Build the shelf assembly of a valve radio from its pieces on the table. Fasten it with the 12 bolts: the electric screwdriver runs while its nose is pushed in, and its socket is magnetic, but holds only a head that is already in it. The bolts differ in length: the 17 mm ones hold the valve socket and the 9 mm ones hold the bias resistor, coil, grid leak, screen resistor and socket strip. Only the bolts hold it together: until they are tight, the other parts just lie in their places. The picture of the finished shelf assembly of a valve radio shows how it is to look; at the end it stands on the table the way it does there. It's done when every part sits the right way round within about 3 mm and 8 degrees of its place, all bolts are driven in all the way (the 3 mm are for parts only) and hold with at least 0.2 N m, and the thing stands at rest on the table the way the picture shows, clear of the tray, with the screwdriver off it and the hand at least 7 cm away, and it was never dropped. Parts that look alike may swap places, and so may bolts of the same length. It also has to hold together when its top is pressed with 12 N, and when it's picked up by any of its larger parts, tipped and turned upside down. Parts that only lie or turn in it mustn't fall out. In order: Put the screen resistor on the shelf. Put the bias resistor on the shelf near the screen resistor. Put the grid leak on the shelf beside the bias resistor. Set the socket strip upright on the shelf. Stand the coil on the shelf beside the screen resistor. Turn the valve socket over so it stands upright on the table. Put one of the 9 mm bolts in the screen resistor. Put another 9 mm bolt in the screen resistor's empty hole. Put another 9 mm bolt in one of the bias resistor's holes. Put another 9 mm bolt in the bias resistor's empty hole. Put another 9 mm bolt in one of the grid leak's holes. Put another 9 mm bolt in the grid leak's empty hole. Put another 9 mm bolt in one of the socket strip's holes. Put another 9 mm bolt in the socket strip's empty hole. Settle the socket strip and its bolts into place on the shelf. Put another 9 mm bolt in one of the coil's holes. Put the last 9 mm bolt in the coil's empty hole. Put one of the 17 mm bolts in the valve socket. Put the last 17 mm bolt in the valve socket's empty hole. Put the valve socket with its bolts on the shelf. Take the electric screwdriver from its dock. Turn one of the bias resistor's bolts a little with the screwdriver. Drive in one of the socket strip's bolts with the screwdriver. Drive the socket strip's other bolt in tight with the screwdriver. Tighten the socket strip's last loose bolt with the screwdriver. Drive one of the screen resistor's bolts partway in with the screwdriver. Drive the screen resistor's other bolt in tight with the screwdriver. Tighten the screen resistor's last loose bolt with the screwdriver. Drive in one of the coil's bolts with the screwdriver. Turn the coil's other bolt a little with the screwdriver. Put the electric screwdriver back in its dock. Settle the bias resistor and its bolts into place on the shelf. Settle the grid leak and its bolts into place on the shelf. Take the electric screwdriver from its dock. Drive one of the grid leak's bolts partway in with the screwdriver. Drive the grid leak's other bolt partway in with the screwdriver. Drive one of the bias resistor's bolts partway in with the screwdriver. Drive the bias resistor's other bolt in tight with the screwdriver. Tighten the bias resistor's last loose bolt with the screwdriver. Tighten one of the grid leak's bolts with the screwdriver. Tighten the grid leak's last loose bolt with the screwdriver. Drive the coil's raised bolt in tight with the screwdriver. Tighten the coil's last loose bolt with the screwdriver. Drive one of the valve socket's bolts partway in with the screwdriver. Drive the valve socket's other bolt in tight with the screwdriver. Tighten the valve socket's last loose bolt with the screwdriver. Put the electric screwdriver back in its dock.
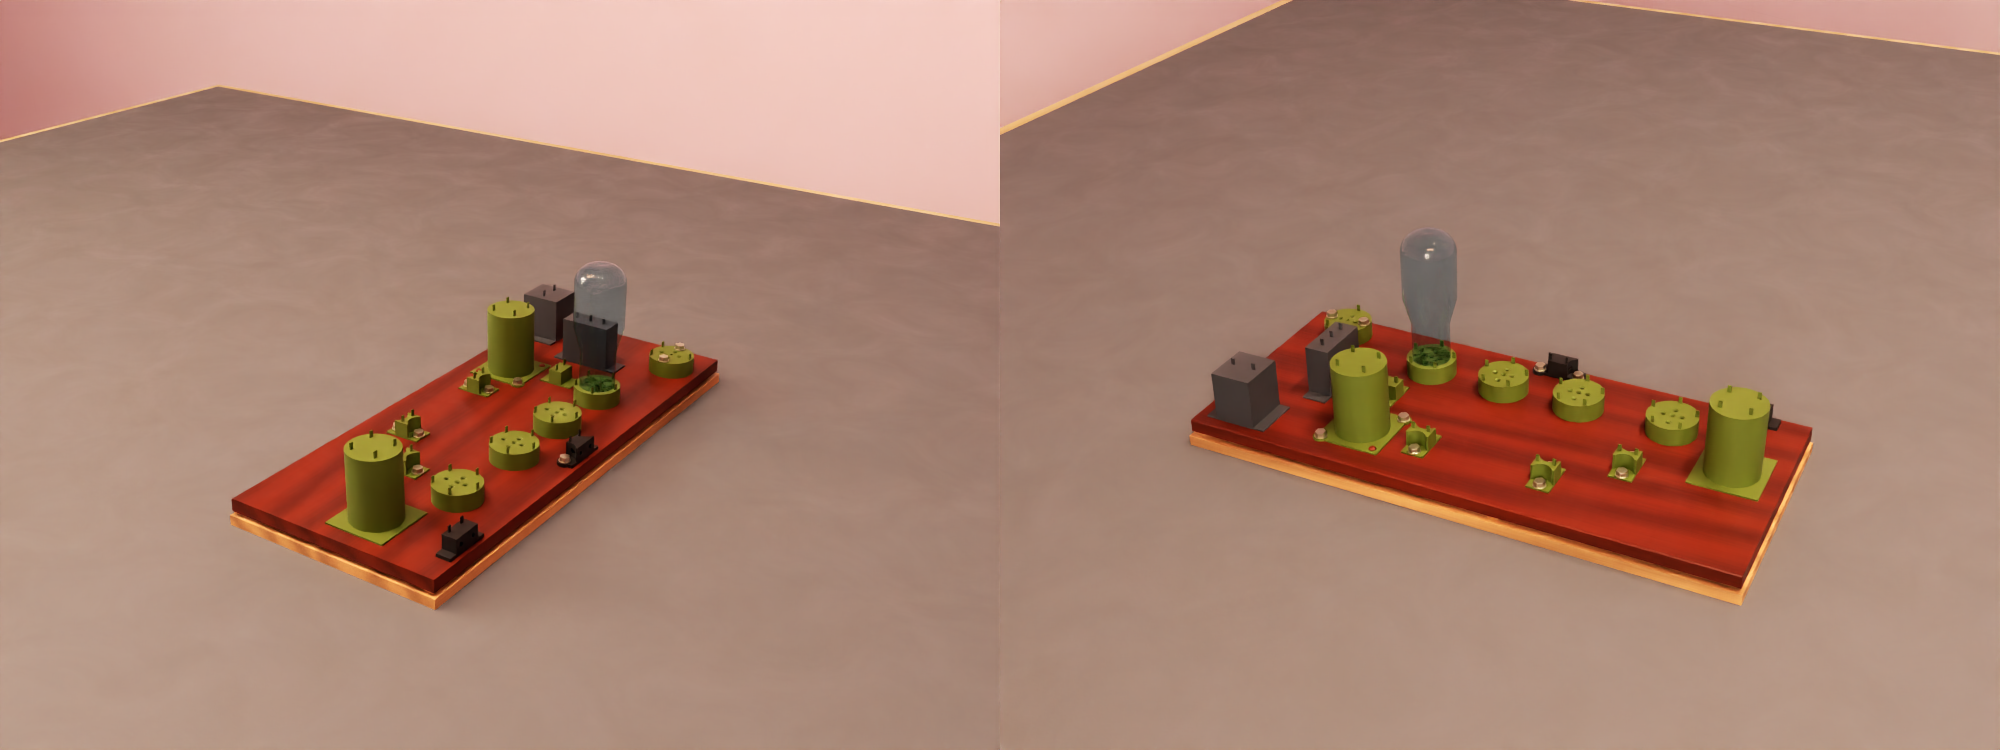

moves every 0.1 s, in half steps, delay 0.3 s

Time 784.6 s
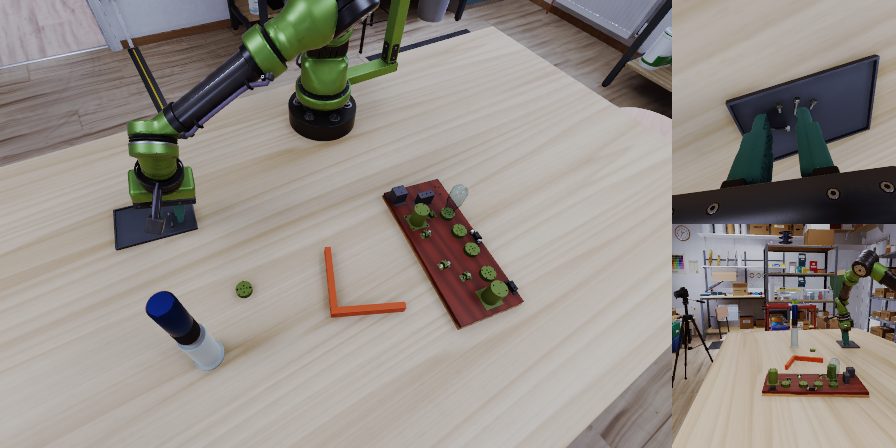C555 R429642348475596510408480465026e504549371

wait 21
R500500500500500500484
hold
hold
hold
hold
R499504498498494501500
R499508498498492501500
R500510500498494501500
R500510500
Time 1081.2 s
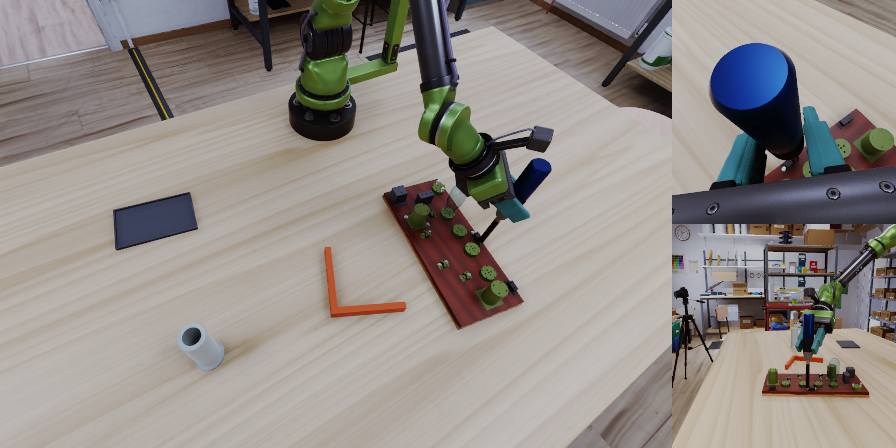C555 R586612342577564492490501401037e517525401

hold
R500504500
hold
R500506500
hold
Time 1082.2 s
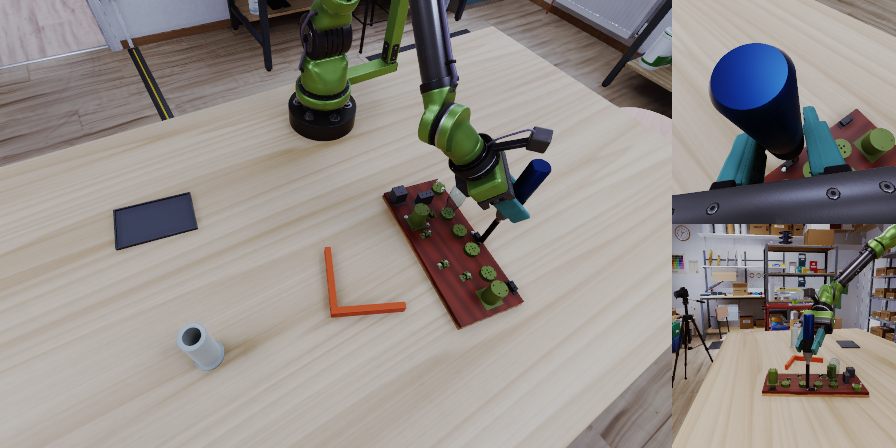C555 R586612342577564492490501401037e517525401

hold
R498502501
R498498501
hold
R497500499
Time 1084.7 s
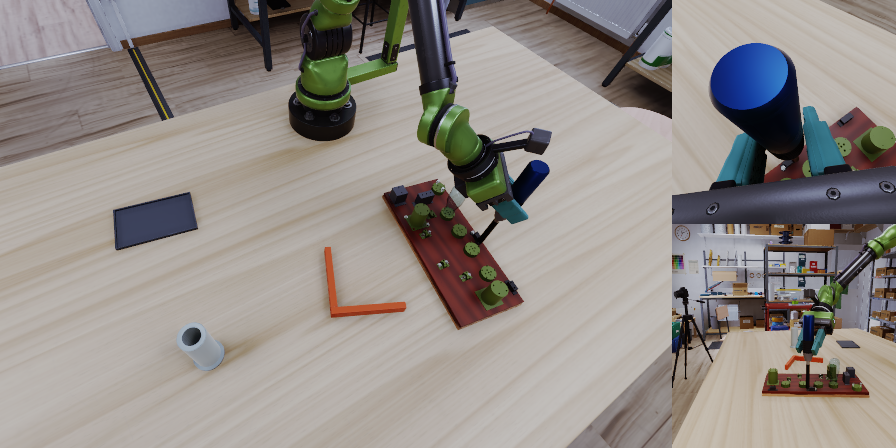C555 R585613342576564493490501401037e517526401

hold
hold
hold
R500506500
hold
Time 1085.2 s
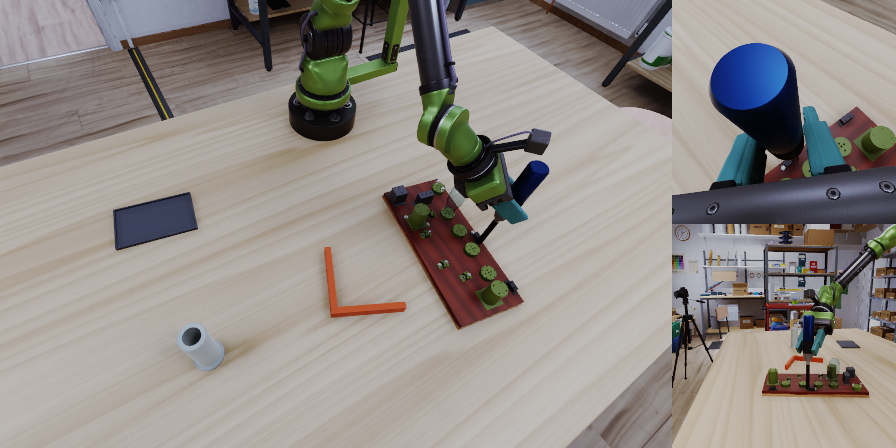C555 R585613342576564493490501401037e517526401

hold
hold
hold
hold
hold
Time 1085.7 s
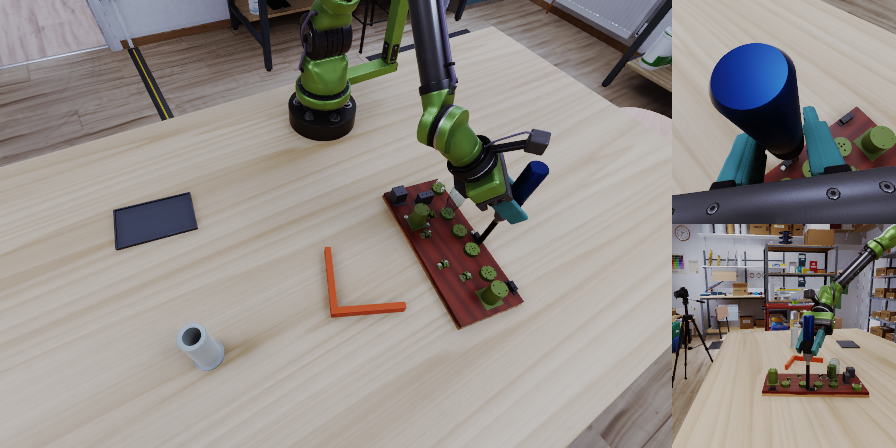C555 R585613342576564493490501401037e517526400

R500502500
R500500500
R500498500
hold
hold
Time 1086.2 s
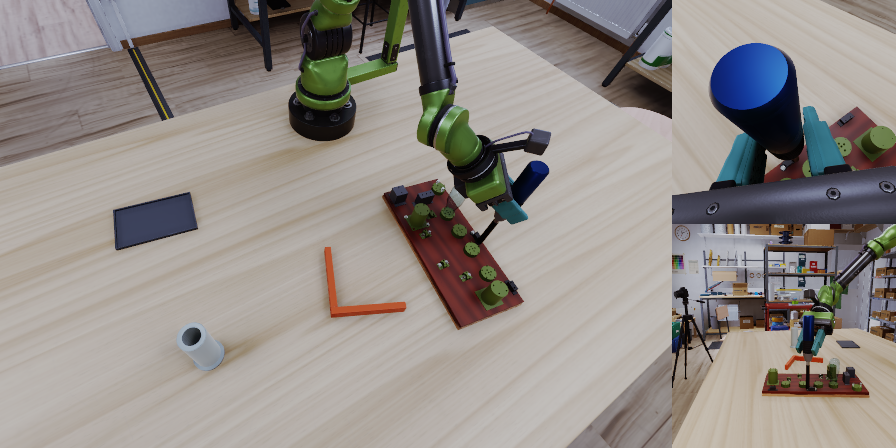C555 R585613342576564493490501401037e517526400

hold
hold
hold
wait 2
R500502500
R500506500
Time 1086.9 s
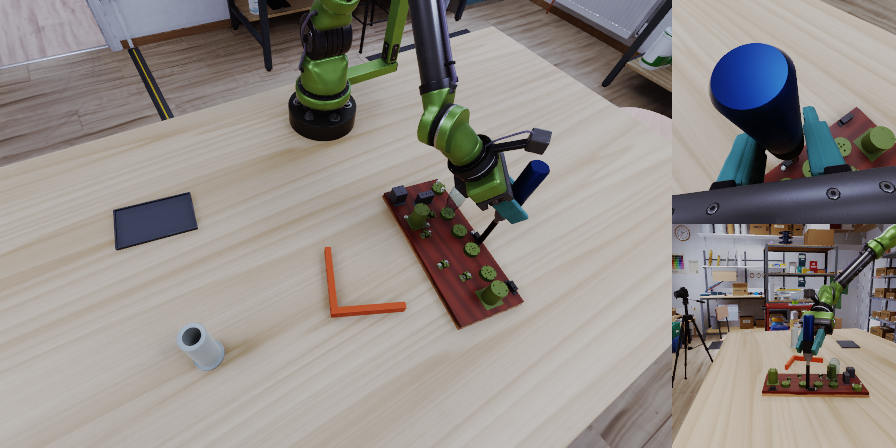C555 R585613342576564493490501401037e517526401

R500508500
R500508500
R501508502
hold
hold
R500506500
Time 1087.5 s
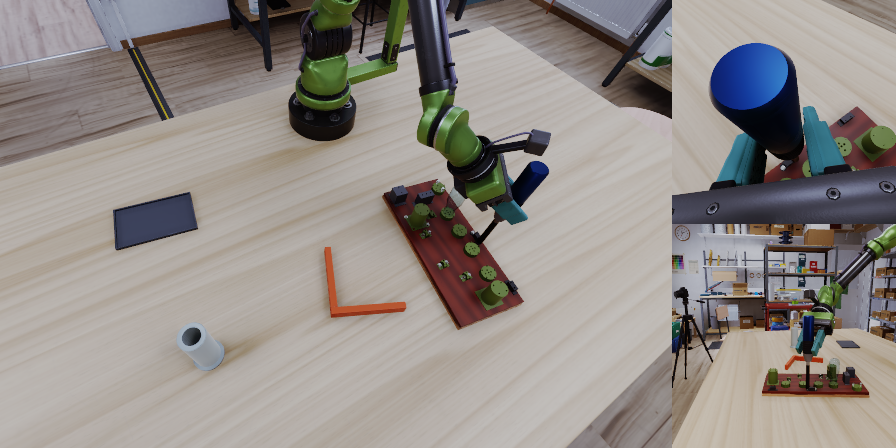C555 R585613342576564493490501401037e517526400

hold
hold
R500508500
hold
hold
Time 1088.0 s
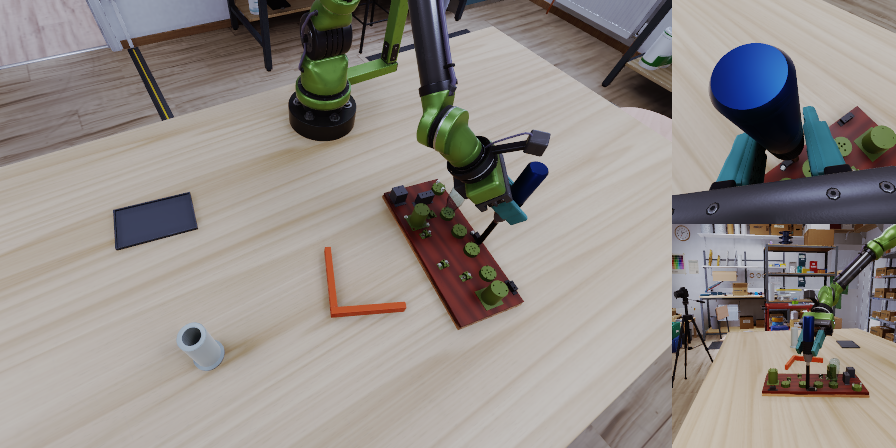C555 R585614342576564493490501401037e517526400

hold
hold
hold
hold
hold
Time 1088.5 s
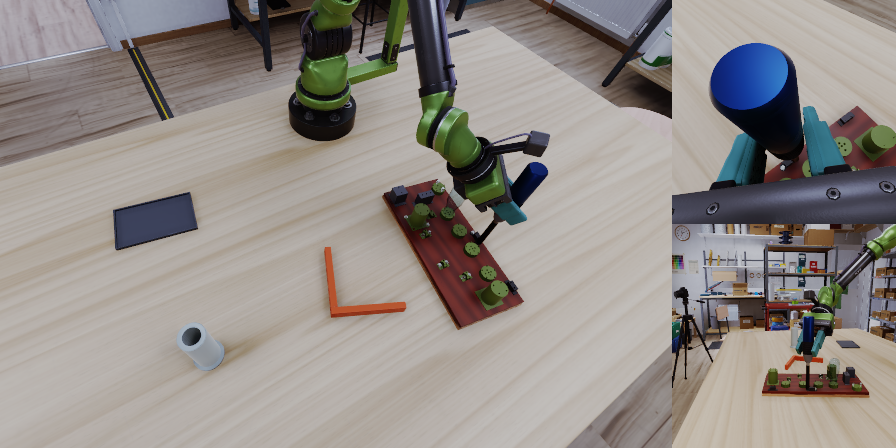C555 R585614342576564493490501401037e517526400

R501508502
hold
hold
hold
hold
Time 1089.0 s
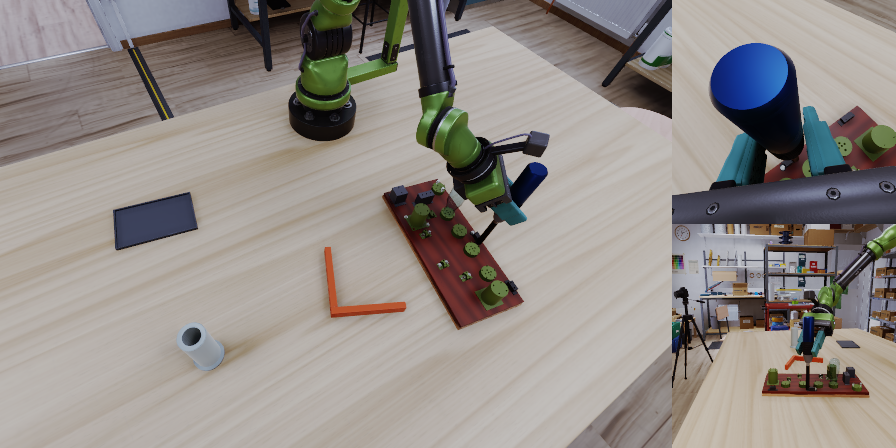C555 R585614342576564493490501401037e517526400

R500506500
hold
hold
hold
hold
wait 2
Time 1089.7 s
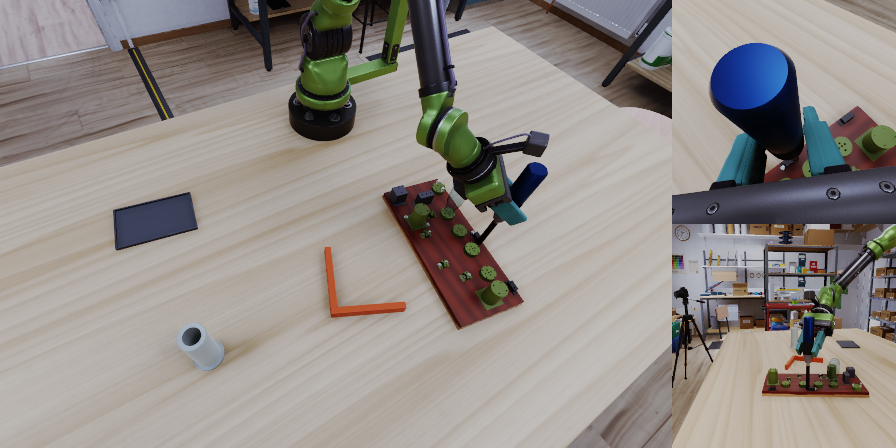C555 R586614342576564493490501401037e517526400

hold
hold
hold
hold
hold
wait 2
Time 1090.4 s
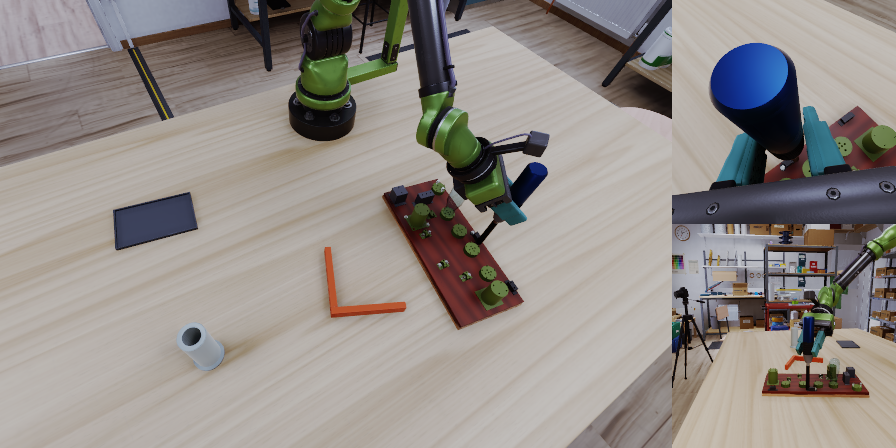C555 R586614342576564493490501401037e517526400

hold
hold
hold
hold
hold
hold
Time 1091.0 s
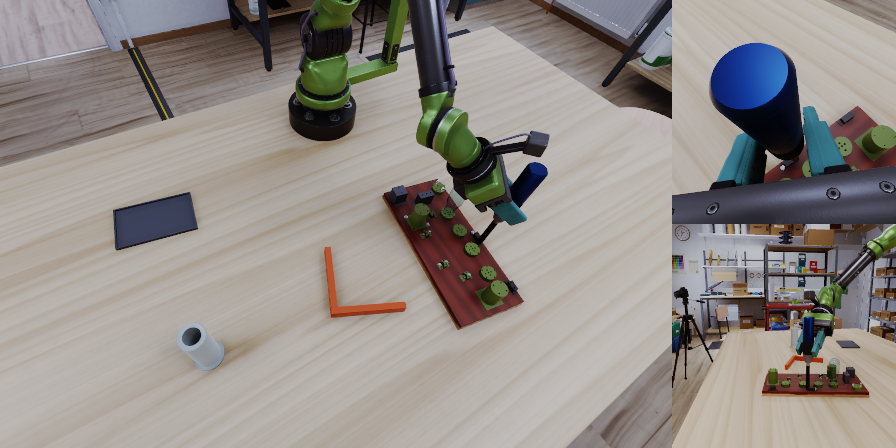C555 R586614342576564493490501401037e517526400

R500494500
R502476499
R501464502
R500450504
R498466508
R500492512499498498500
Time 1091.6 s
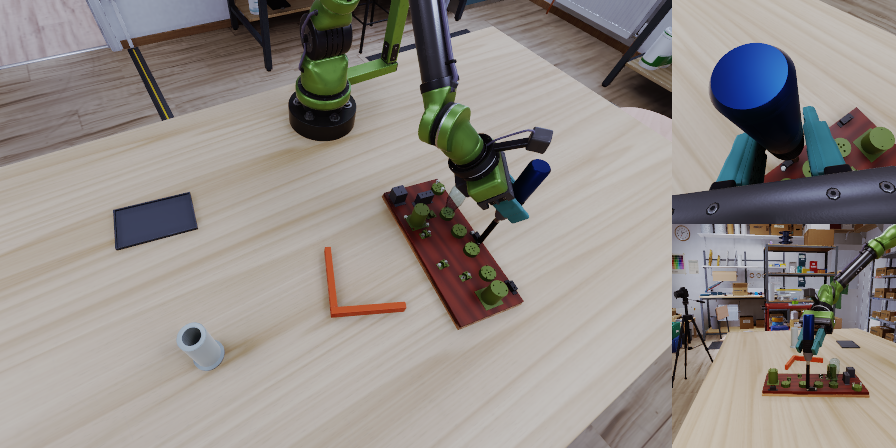C555 R586611342576564493490501401037e517525401

R500506512
hold
hold
hold
hold
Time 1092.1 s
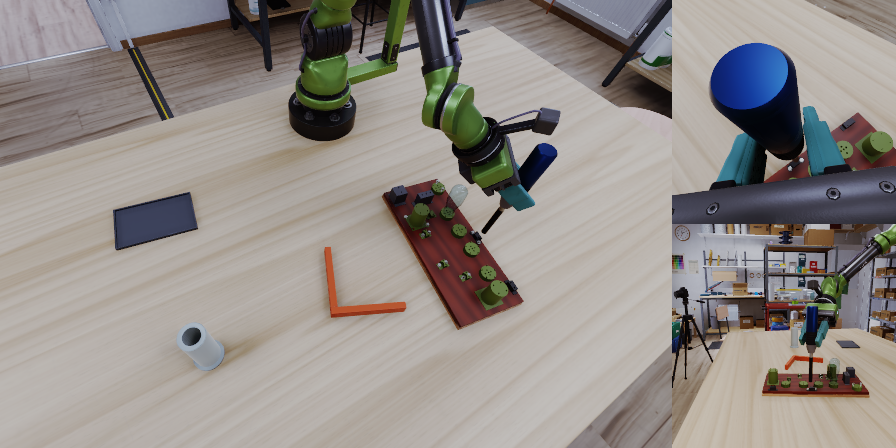C555 R585607345576564493491500400037e515523405

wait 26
R499500503
R495504507
R491510512
R489514513
R491516512
R495514507
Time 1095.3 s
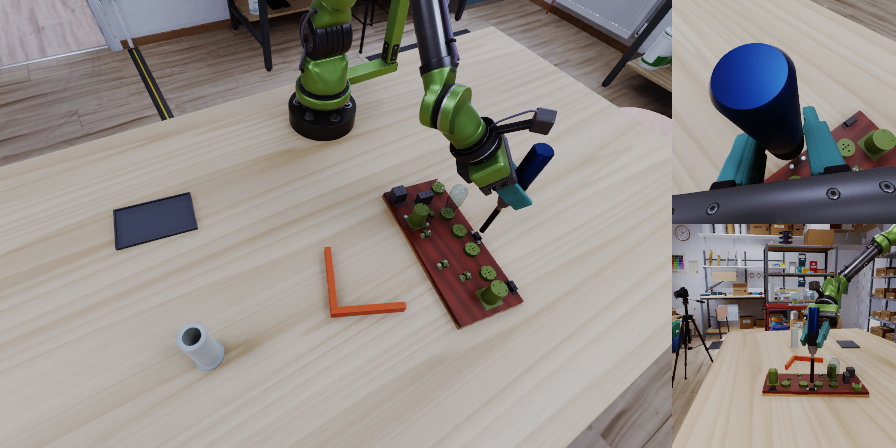C555 R585608346576564493491500400037e515523405

R497514504
R499512503
R501512502
R501512502
R498514501
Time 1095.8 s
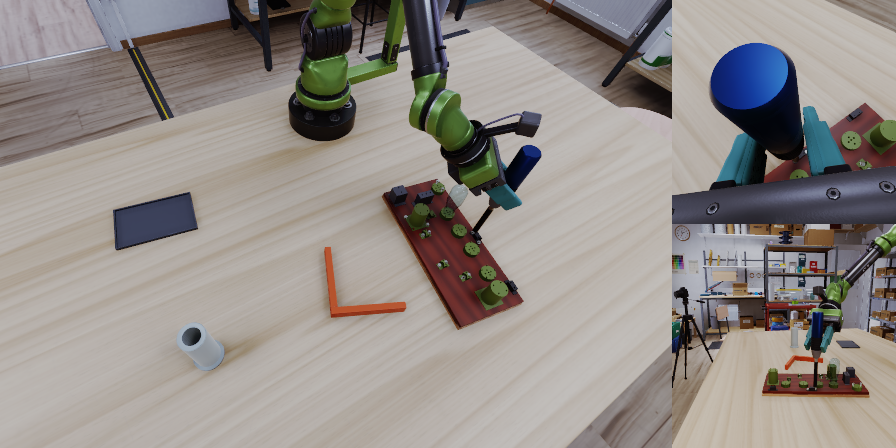C555 R583611348577563492490500400037e515523405

R496514502
hold
hold
R500510504502500504500
hold
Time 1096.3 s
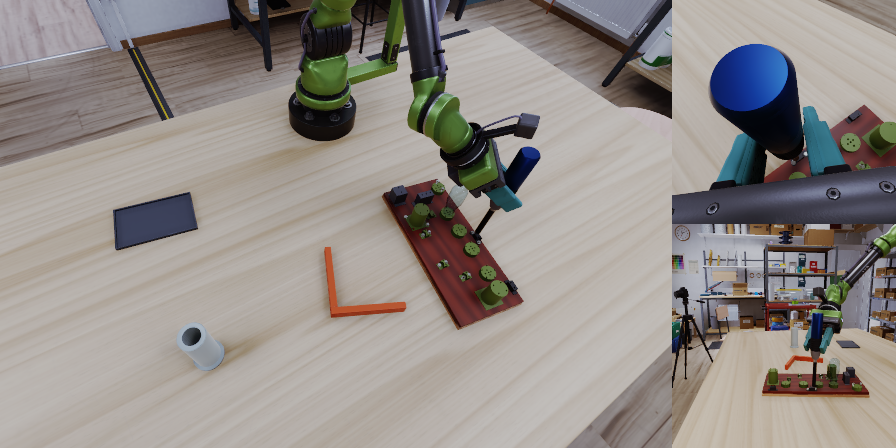C555 R583612347577563492490499400036e515523404

R499510503
hold
hold
R499502503
R498490501
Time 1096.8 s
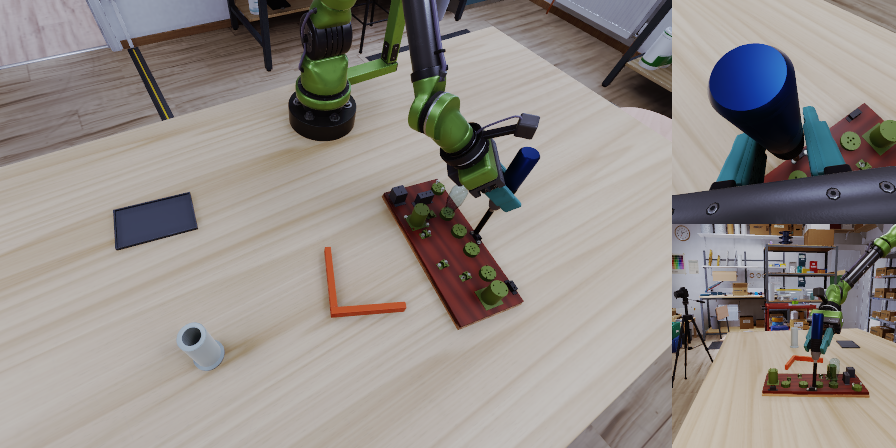C555 R583612347577563492490499400037e515523405

R500484500
R503480501
R503482496
R506488490
R508492486
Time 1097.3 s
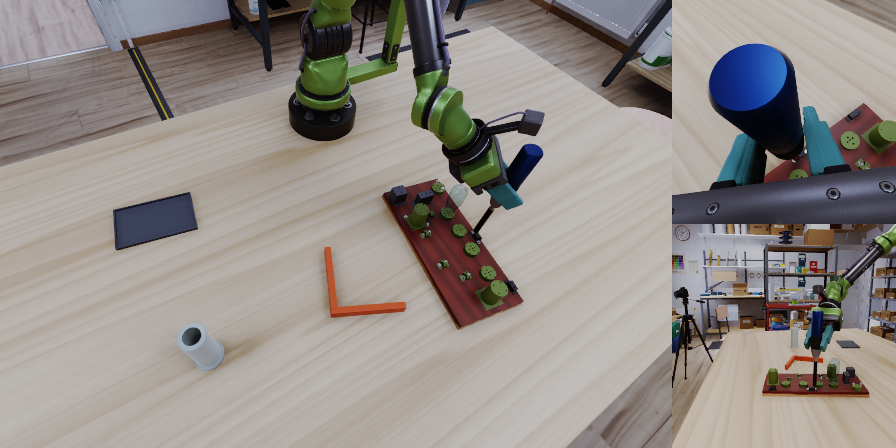C555 R583610347576564492490500400037e515523406

R508492486
R506494490
hold
hold
hold
